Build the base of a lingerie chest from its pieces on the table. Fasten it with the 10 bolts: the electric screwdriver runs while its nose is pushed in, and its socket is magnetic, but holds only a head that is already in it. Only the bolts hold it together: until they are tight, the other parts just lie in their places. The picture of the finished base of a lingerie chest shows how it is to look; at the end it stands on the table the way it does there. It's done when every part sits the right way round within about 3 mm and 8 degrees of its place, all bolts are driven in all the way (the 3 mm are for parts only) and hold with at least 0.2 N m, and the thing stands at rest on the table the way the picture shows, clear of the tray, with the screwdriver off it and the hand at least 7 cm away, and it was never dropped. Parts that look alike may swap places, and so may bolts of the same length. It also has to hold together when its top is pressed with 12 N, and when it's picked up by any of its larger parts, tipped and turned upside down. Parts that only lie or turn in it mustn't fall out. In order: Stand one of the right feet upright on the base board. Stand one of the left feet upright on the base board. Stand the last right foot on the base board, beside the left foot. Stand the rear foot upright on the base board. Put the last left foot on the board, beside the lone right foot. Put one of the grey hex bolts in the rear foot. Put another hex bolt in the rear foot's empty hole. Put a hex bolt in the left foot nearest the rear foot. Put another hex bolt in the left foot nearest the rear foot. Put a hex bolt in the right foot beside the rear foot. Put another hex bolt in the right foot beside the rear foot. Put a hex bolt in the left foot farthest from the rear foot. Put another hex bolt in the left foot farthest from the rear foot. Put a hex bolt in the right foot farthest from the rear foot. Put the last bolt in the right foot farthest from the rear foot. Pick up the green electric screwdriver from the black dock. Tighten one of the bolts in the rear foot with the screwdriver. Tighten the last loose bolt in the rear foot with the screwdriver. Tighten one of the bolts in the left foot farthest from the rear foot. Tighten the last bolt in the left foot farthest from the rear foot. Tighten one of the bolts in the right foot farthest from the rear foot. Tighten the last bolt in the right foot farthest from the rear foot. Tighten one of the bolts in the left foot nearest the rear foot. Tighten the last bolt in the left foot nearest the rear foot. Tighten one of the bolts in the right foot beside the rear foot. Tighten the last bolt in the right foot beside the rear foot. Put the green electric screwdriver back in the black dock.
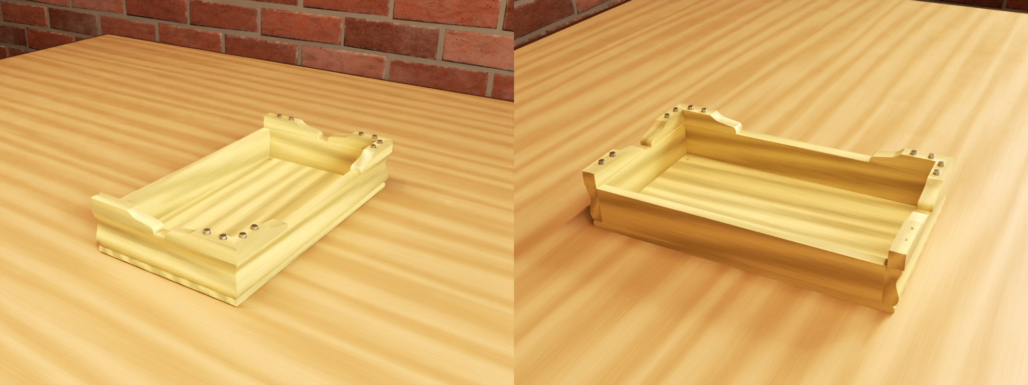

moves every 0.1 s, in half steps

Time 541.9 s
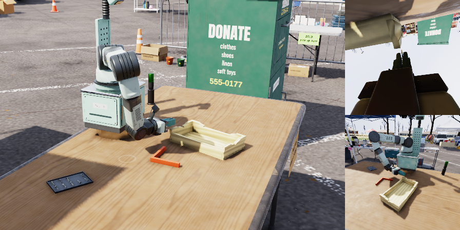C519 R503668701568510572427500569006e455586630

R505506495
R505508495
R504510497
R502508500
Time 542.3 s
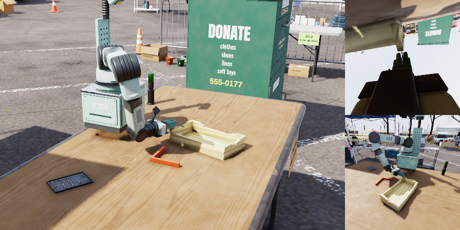C519 R504669701569510572427500569006e456587630

R502506500
R502504500
hold
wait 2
R498502498
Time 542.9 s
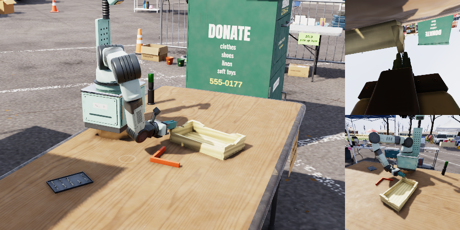C519 R505670700569510572428500569006e456588630

hold
R502500498
R502500500
hold
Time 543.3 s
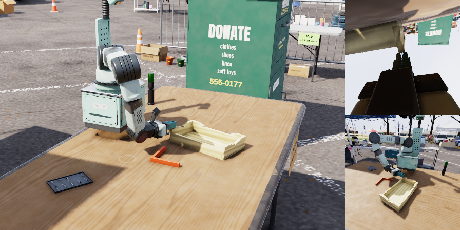C519 R505670700569510572428500569006e456588630

R500502502
R498502502
hold
hold
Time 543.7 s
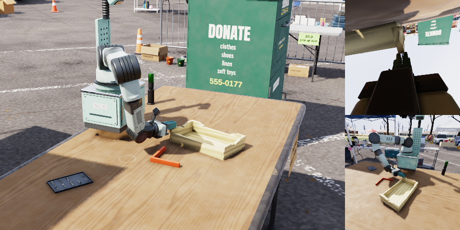C519 R504671701569510572428500569006e456589629

R500500498
R500502498
hold
R500504502
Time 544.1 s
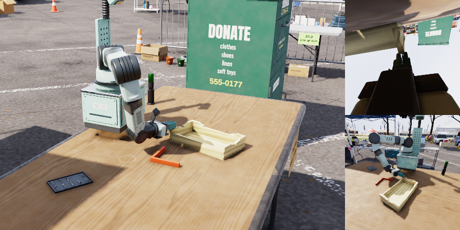C519 R504671700569510572428500569006e456589629

R500504502
R502504500
hold
hold
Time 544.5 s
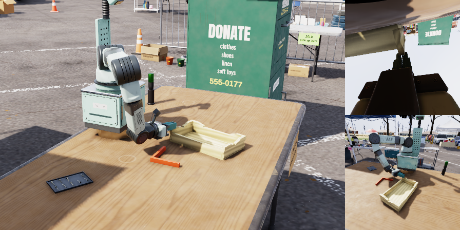C519 R505672700569510572428500569006e456590629

hold
hold
hold
hold
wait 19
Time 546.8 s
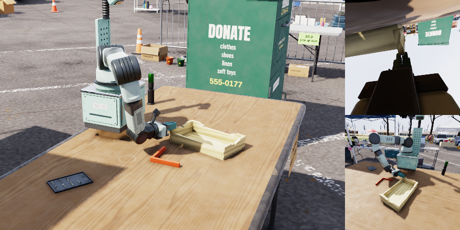C519 R505672700569510572428500569006e456590629

hold
hold
hold
hold
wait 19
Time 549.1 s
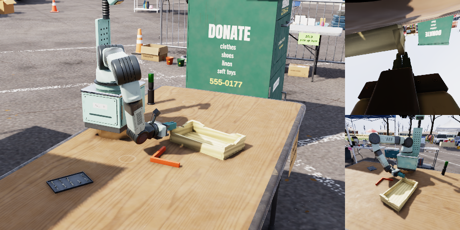C519 R505672700569510572428500569006e456590629

hold
hold
hold
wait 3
R500500500500500500514
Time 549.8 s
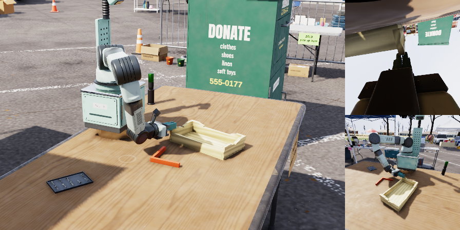C519 R505672700569510572428500569006e456590629

R500500500500500500504
hold
hold
hold
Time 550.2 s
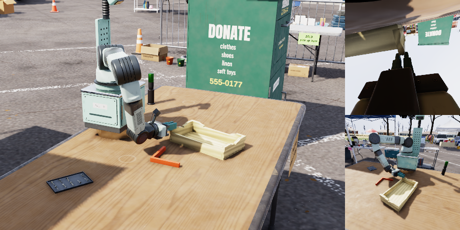C519 R505672700569510572428500569010e456590629

hold
hold
R495496497
R493492491
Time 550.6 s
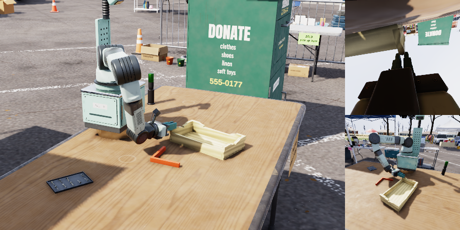C519 R504671700569510572428500569010e456589629

R493484491
R490478489
R482480474493492505500
R471488458486484512500
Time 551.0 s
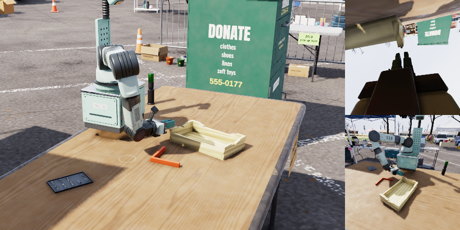C519 R501667697567513573426500567010e455582630

R460496437480478517500
R447502421474472518518
R438504414470468519500
R434508415470468519500
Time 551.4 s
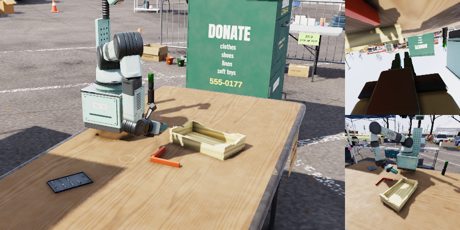C519 R490667681549535580414500552020e459565636

R435512417470470515500
R433512417470470513500
R430512416470472513500
R428512412467470511500
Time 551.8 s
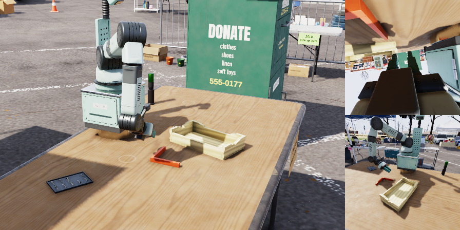C519 R476669663527557578405500532028e461558640

R427512416467470507500
R427512420469472507500
R423512421468472505500
R419512421468472503500
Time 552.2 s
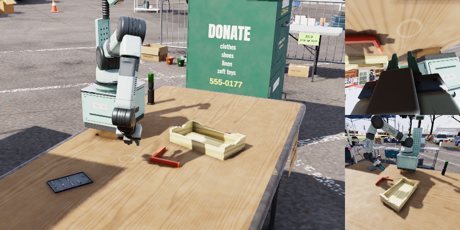C519 R459672645508575566401500511028e460554641

R417514422470474503500
R419516421470472501500
R418516426469472499500
R418514430469474497500
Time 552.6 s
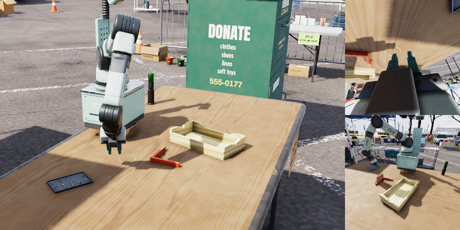C519 R441675628496588547400501491028e454553640

R417512434469474495500
R417510436469474495500
R418512438471474494500
R418516442471474492500
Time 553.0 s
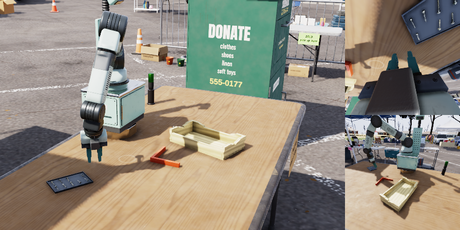C519 R423677614493597525404501472028e443551638

R414518442470474490500
R415520444472474488500
R428524452478478489500
R446526466482484491500
